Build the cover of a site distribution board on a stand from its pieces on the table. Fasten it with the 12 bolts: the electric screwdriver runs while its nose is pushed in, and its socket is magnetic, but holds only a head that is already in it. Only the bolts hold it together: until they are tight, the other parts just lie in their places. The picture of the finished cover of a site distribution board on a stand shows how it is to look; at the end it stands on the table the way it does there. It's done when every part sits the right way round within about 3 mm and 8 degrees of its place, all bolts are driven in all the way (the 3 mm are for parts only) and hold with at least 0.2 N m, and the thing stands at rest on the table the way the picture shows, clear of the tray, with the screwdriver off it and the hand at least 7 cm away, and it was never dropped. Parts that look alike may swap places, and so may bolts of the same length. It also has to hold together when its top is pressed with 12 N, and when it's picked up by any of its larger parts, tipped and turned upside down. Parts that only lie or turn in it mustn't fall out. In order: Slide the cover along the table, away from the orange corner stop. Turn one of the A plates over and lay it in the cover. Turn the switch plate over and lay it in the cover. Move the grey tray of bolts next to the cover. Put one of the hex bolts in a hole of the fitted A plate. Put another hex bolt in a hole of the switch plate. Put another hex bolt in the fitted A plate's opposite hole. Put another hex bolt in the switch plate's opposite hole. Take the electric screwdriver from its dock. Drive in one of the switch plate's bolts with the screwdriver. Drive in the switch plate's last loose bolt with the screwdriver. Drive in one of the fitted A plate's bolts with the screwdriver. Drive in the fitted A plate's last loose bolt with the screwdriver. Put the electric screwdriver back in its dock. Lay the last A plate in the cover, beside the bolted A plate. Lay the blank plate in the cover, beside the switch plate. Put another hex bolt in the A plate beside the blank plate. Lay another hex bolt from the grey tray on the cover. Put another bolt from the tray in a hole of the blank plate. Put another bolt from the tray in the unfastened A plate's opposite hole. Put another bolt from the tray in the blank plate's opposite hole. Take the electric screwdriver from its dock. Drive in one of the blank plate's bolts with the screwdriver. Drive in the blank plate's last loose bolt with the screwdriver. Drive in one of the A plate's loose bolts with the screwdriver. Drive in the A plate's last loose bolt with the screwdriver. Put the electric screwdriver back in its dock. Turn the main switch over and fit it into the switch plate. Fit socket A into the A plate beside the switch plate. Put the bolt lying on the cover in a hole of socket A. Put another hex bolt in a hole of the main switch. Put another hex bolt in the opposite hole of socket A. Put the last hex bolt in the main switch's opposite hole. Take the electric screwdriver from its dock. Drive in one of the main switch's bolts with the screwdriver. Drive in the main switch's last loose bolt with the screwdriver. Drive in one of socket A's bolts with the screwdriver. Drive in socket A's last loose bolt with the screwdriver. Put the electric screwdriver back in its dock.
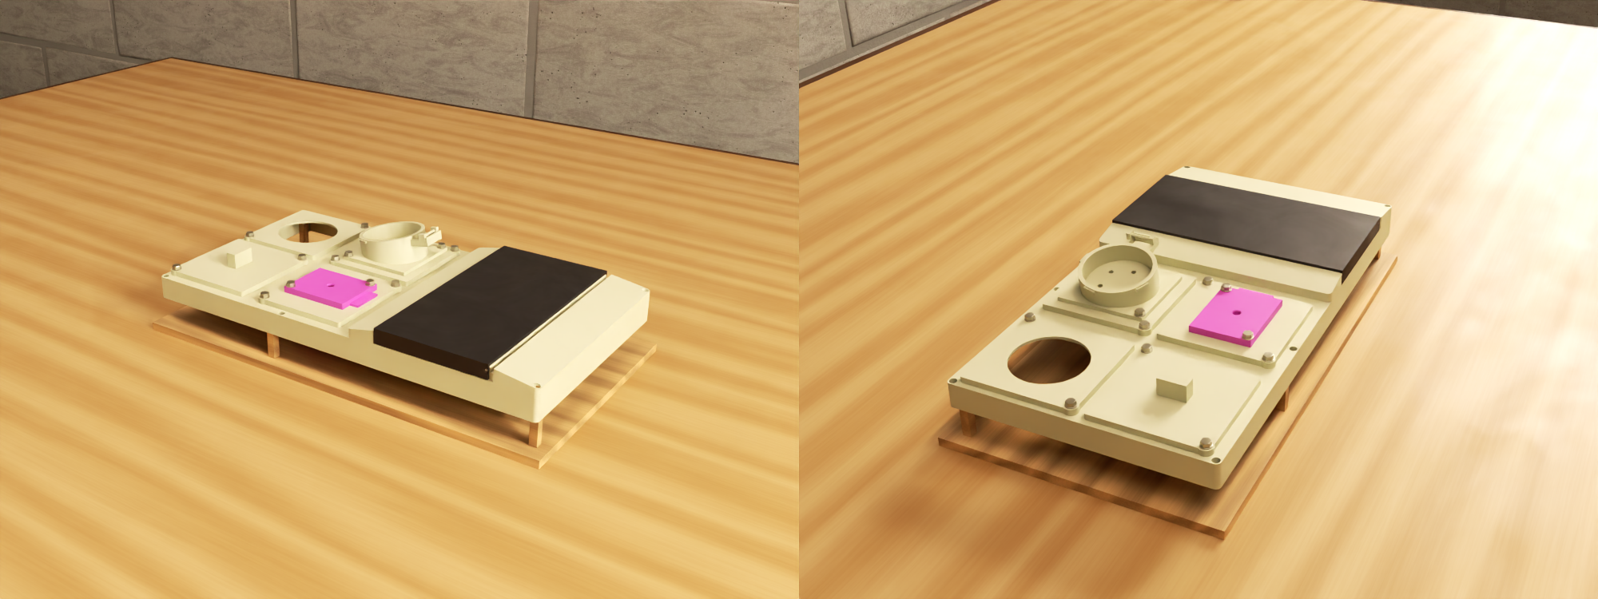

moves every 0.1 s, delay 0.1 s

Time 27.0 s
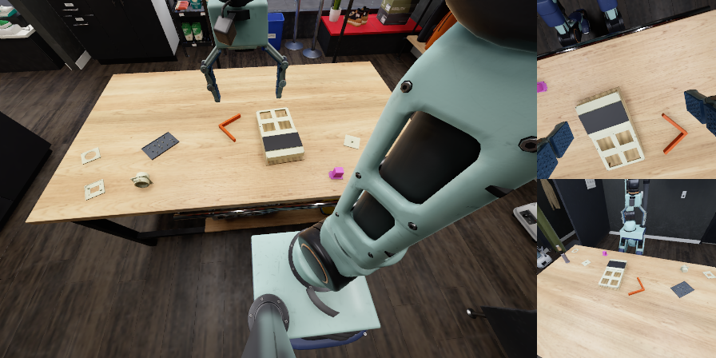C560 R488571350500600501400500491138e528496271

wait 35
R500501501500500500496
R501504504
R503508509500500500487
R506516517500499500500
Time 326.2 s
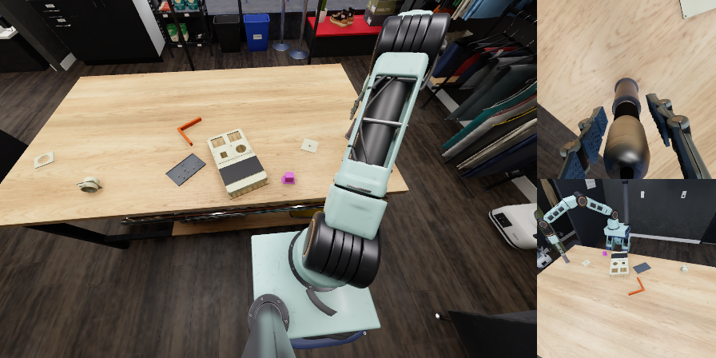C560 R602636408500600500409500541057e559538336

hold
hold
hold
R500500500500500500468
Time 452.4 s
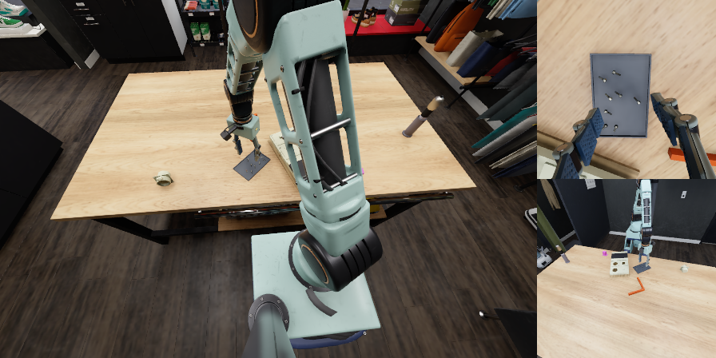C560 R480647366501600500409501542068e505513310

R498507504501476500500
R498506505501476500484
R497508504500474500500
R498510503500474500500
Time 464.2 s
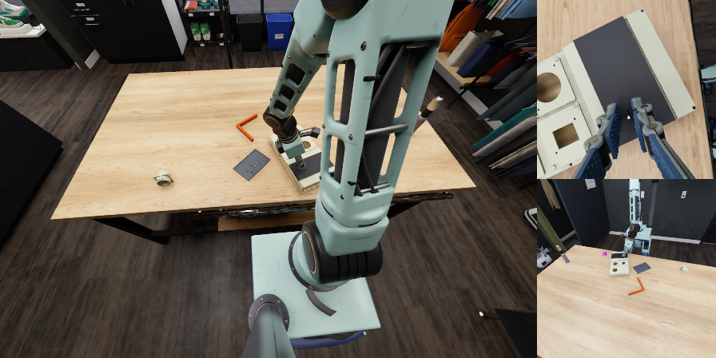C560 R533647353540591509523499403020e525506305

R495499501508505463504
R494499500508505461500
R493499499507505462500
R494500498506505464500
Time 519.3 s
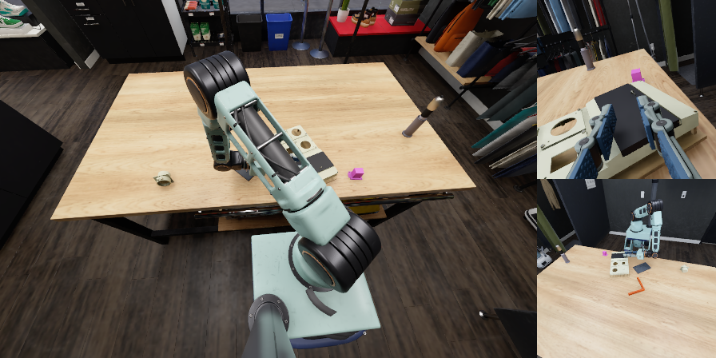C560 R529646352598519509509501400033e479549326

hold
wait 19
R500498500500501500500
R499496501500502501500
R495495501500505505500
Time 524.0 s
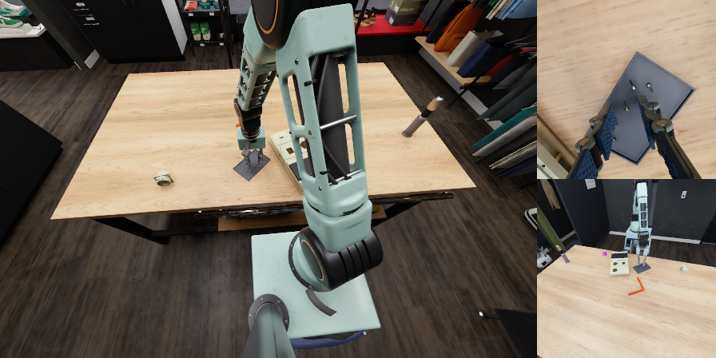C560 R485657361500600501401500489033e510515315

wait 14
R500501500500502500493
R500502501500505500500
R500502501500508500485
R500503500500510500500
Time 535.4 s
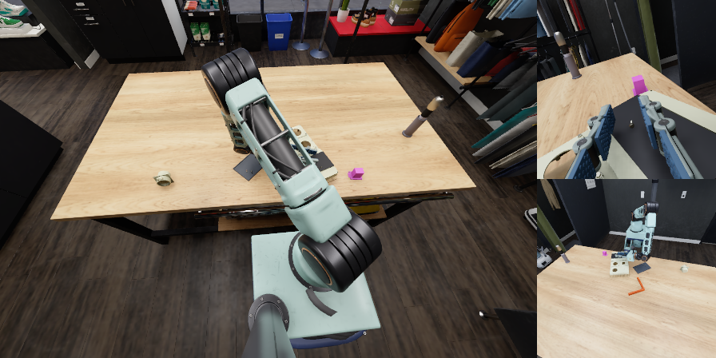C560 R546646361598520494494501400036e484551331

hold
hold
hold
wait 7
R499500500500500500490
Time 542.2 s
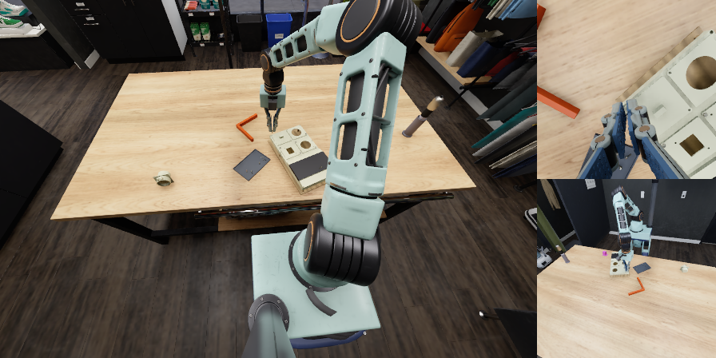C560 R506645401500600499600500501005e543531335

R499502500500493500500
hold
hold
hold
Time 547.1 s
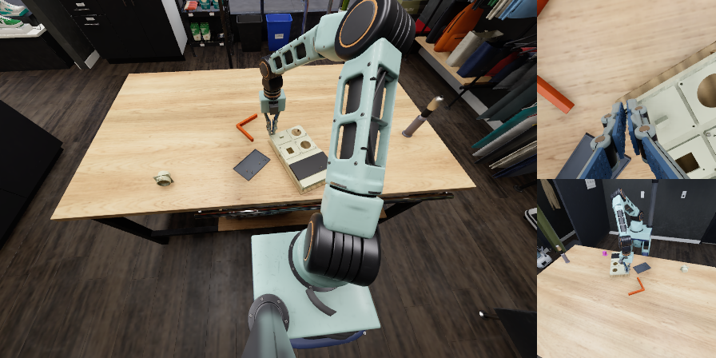C560 R505650401500600499599500515005e544534337

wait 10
R500503500
hold
R499503500
R499504500
R499504499
R500503499
hold
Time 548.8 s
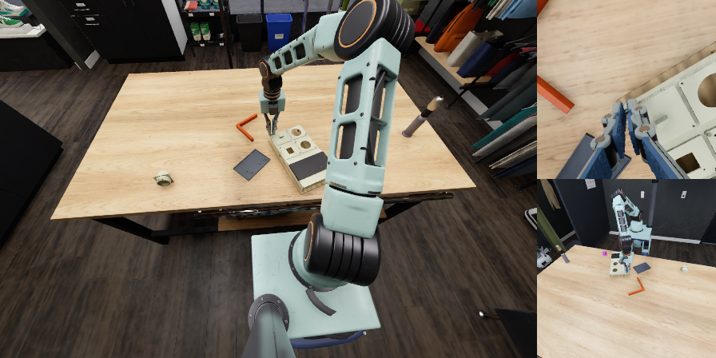C560 R505650401501600499599500514005e544534337

R501503499
hold
R502504500
hold
R501504501
hold
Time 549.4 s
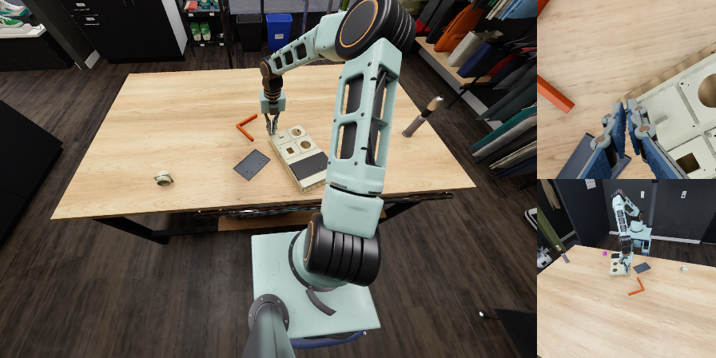C560 R505650401500600499599500515005e544534337

R500503501500499500500
R501503500
R501504500500505500500
R502504500500516500500
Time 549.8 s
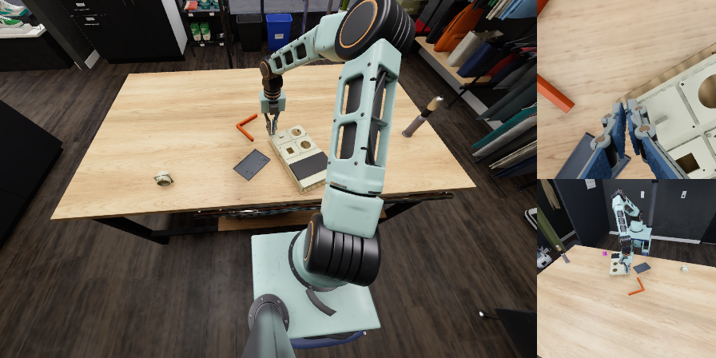C560 R505650401500600499599500515005e544534337

R502503500500524500500
R503504500500527499500
R503504499500527499500
R503504499500528499500
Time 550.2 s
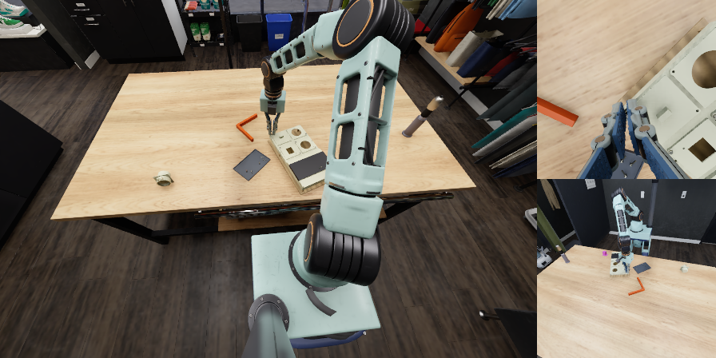C560 R505650401499600499599501490005e542533337

R502503499500528500500
R502503499500527500500
R502504498500527499500
R502504498500527499500
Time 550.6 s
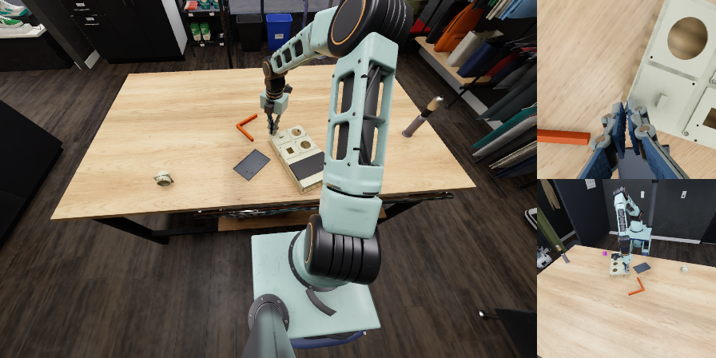C560 R506650400499600499587501450005e539531335

R502503498499528499500
R502504498499528500500
R501504497500528500500
R501503497500528499500
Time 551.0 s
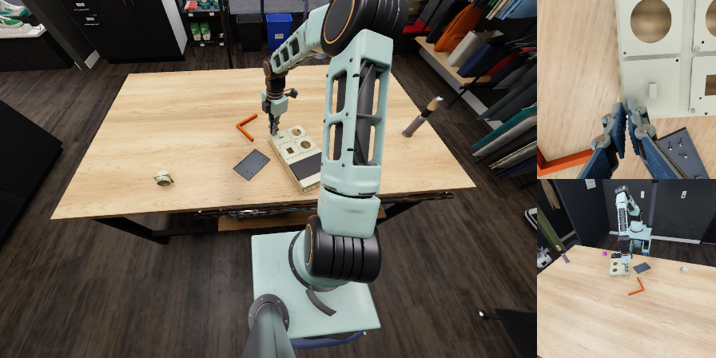C560 R507650400499600499560500420005e536529334

R501503497499527499500
R501504497499527500500
R500504497500527500500
R500504497500528499500
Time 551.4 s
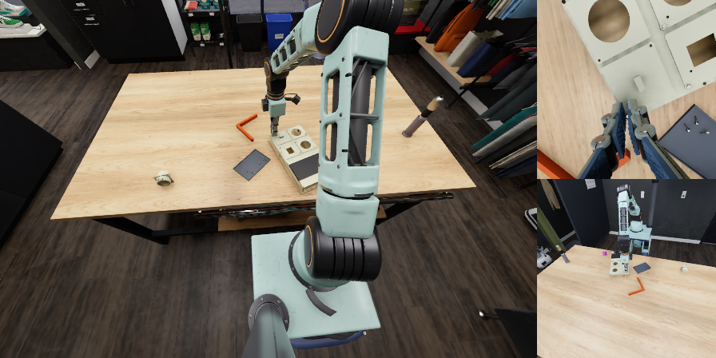C560 R507650399499600500518500402005e532528333

R500504497499528499500
R500504497499528500500
R499504497499527500500
R499504497499528500500
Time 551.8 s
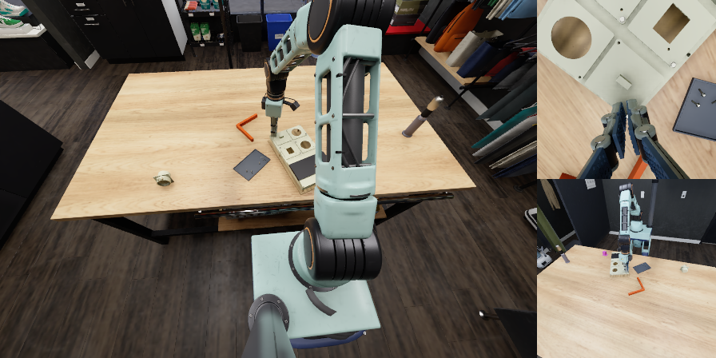C560 R507650398499600501477500403005e529526332

R499504497499527500500
R498504497500527499500
R498504497500528499500
R498504498499528500500
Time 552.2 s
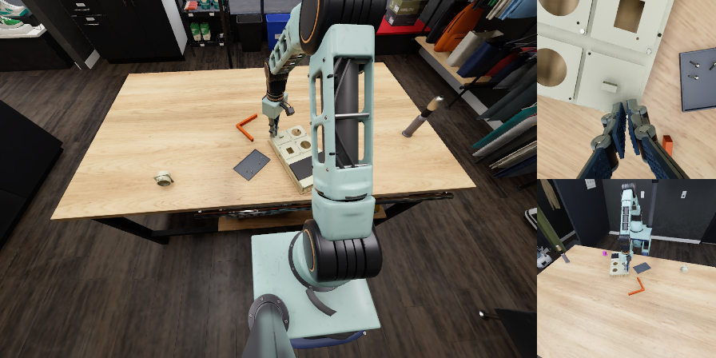C560 R506650398499600501444500417005e524525330

R498504498499528501500
R498504498499527500500
R498504498499527500500
R497504498499527500500
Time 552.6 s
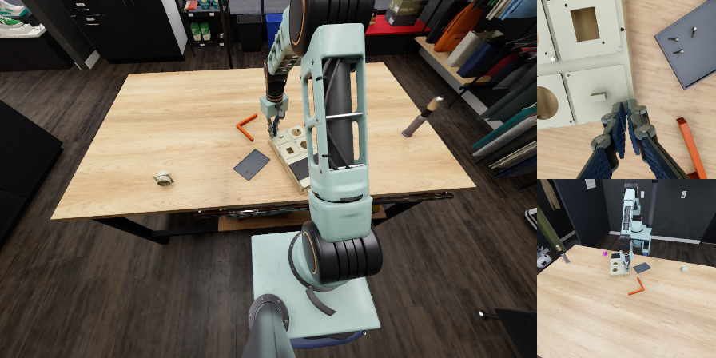C560 R506650397500600501413500452005e520525329

R497504498500528500500
R497504499500528500500
R497504499499528500500
R497505499499527500500
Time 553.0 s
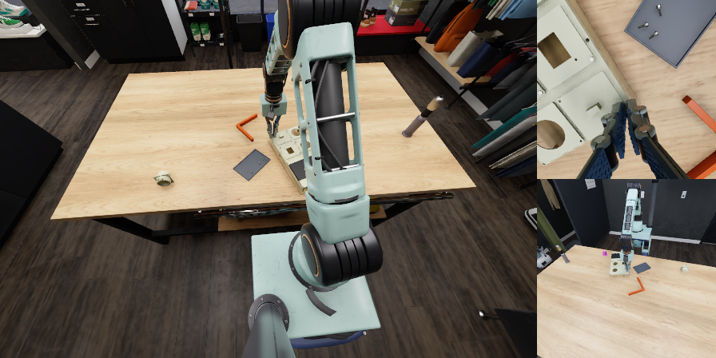C560 R505650397500600502400500491005e516525328

R497505500500527500500
R497505500500528500500
R497505500499527500500
R498505500499527500500
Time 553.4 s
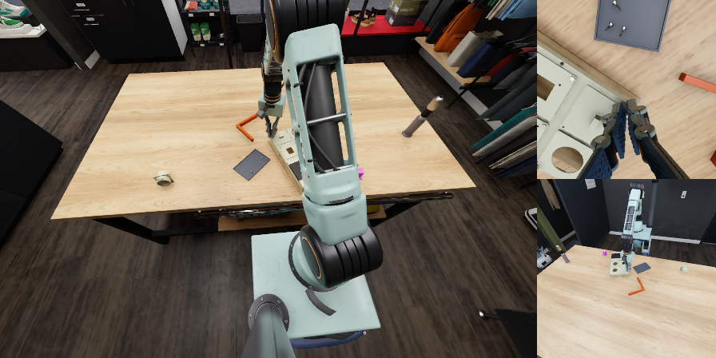C560 R504650397501600501405501531005e512525328

R498505501500528500500
R498504501500528501500
R498504501500528501500
R498505501500528500500
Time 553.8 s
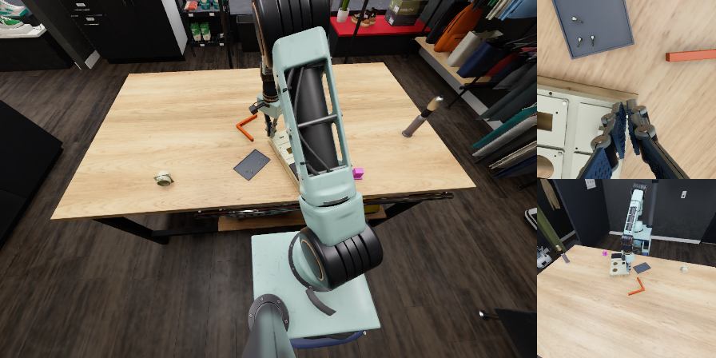C560 R504650398501600501425500566005e508526327

R498505502499527500500
R499505502499527500500
R499505501500528500500
R499505501500527500500
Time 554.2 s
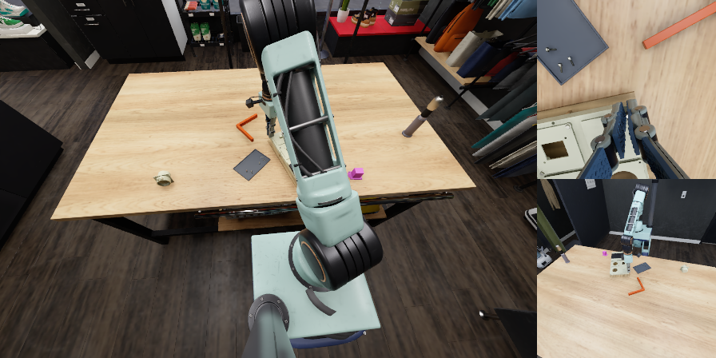C560 R503650398501600499459501591005e504528327

R499504502500527500500
R500505502500528500500
R500505502500528500500
R500505502500527500500
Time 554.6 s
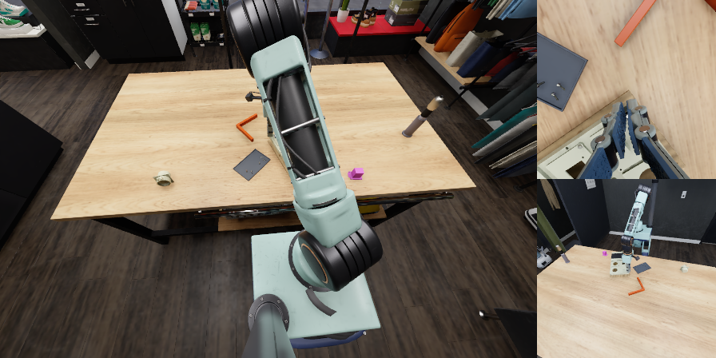C560 R503650399501600500498500600005e500530327

R500505502500527500500
R501504502500528500500
R501505502500528500500
R501505501500528500500
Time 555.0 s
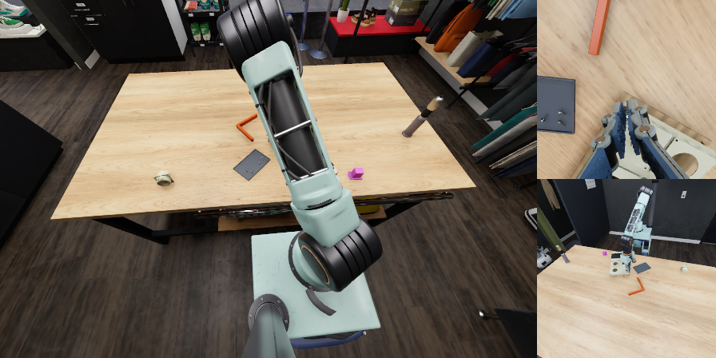C560 R503650400501600499533501594005e497531327

R501505501500528500500
R501505501500527499500
R502505501500527499500
R502505501500528500500
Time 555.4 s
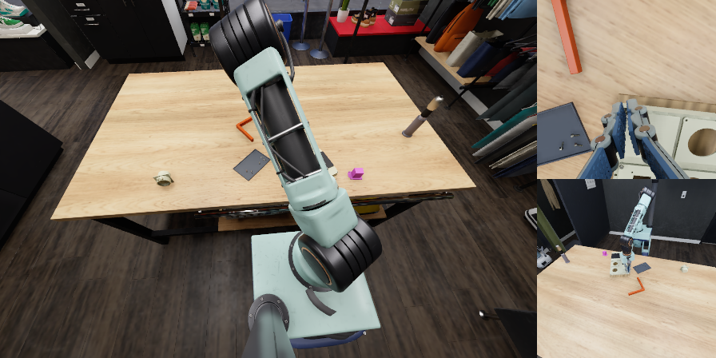C560 R504650400500600499569501573005e493534326

R502505501500527500500
R502505500500527500500
R502505500500528500500
R502505500500528499500
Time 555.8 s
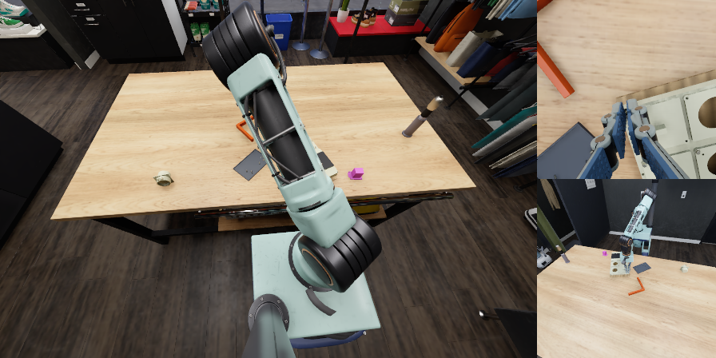C560 R505650401500600499594501535005e491536326

R502505500499528499500
R502505500500527500500
R502505499500522500500
R501505499500512499500
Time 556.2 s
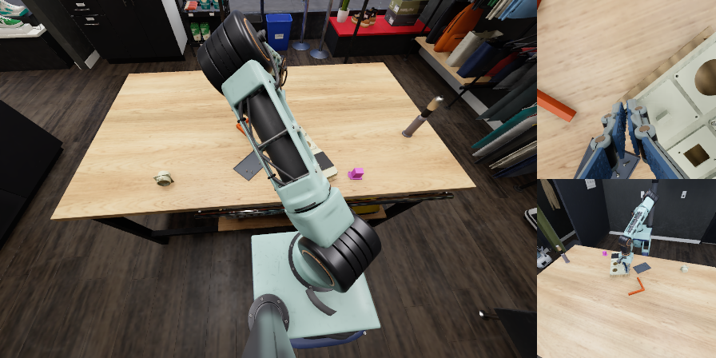C560 R505650401499600499600501494005e488538326

hold
hold
hold
Re507496502
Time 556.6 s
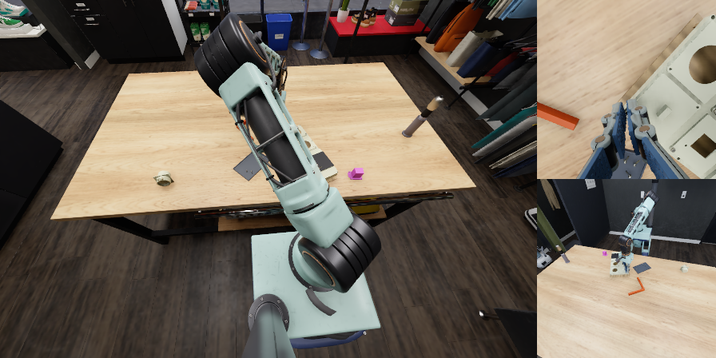C560 R505650401500600499599500484005e487538326

R500504499
R500502499e499501500
R500501499
hold
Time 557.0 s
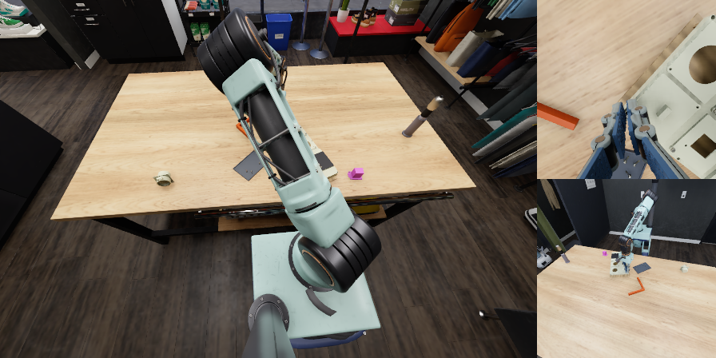C560 R505650400500600499599500484005e488537326

hold
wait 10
R500500500
hold
hold
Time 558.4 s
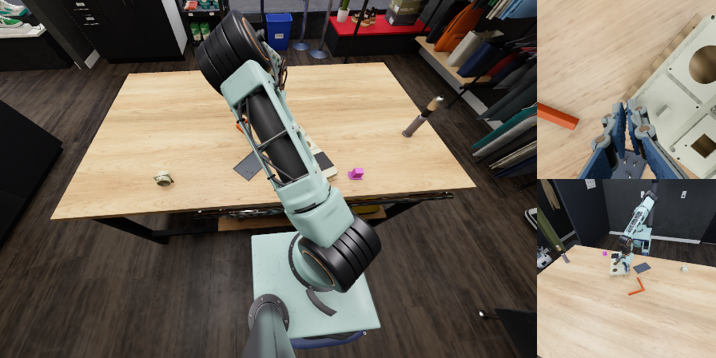C560 R506650400500600499599500484005e488537326

hold
hold
hold
hold
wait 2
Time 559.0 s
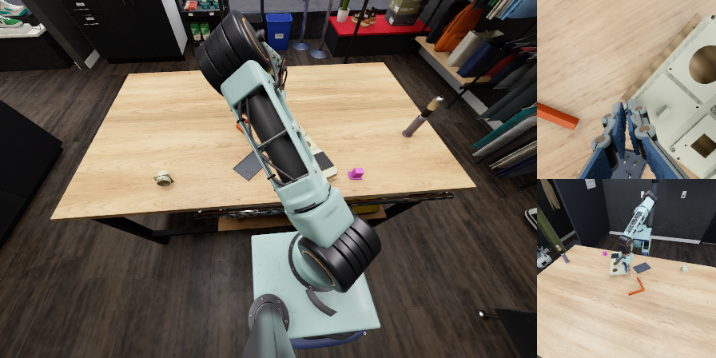C560 R506650400500600499599500484005e488538326

hold
R500500500500500500514
R500500500500500500505
hold
hold
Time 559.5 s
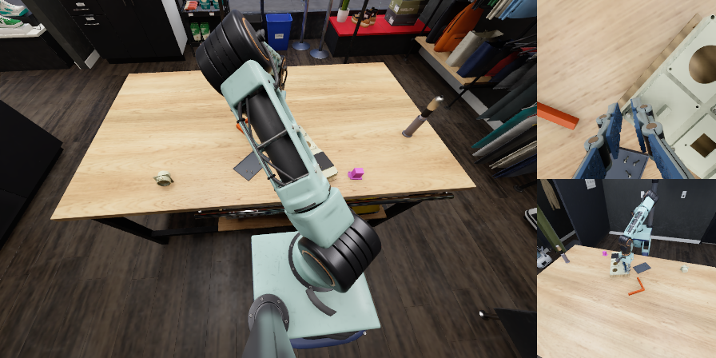C560 R506650400500600499599500484011e488537326

R500499500
R500496500500499500500
R500493500500496500503
R500492500500486500500
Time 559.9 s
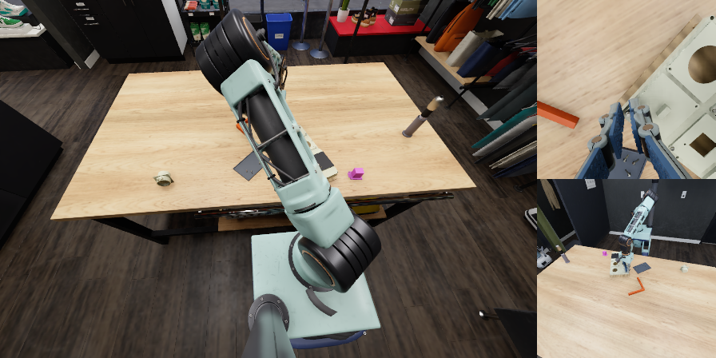C560 R506649400500600499599500484011e488537325

R500493499500476500505
R500495500500469500500
R500497500500466500504
R500498500500464500500
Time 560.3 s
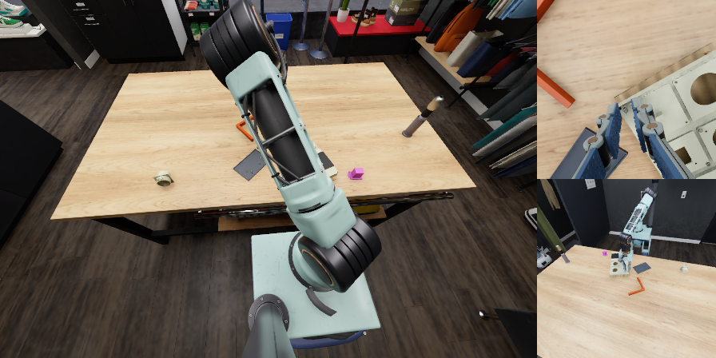C560 R506646400500600499597500524021e491534325

R500497500500464500503
R501497500500465500500
R501497501500465500503
R501498501500471500500
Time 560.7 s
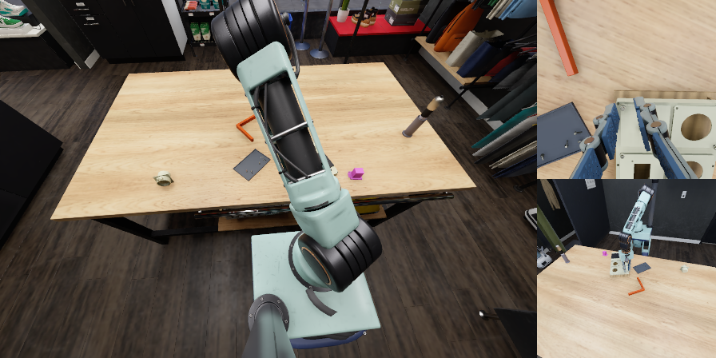C560 R506645401501600499575500566024e496531325

R500498500500478500500
R500499500500488500500
hold
hold
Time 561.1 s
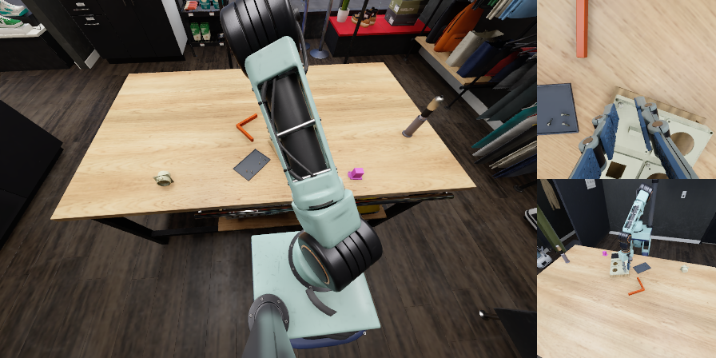C560 R506644401501600500549500587026e499529325

hold
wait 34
R499499500
R499497499500499500500
R498496498500494500500
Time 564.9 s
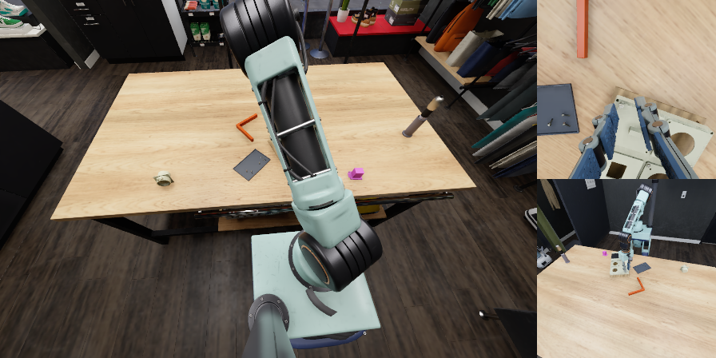C560 R506644401501600499549500587026e499529325

R497496494500486500500
R496498490500478500505
R494501485499471500500
R493505483499466500500
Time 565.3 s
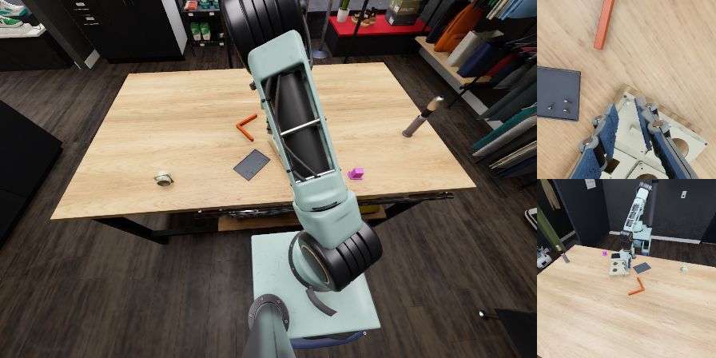C560 R504643398501600500525500597030e500526323

R493506483500465500500
R492507482500464500500
R492506482500464500500
R492507482499463500500
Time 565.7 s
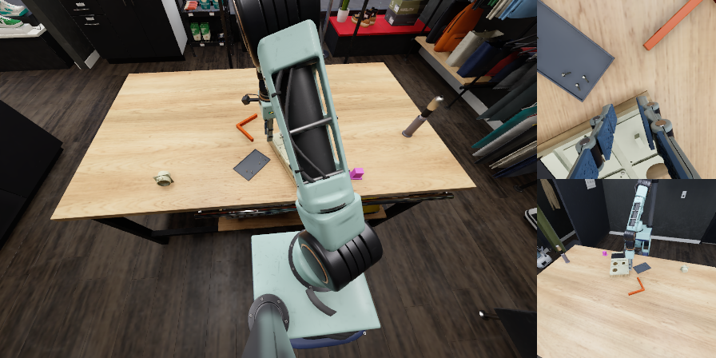C560 R501646390501600500472500596031e503522320

R493506482499464500500
R492506482500464500500
R492506483500463500500
R493507483499465500500
